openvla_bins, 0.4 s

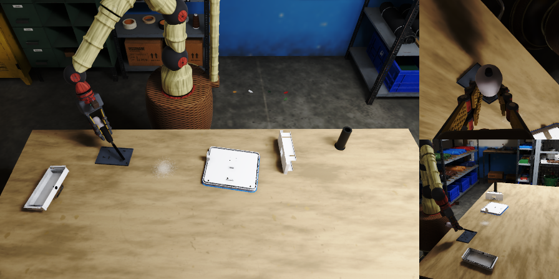R -456 -30 1418, 24 80 55, 72 -53 45, 29. Base. Camera 1893, 0 -66 -75

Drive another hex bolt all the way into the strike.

134 130 128 128 135 136 0 128 128 128
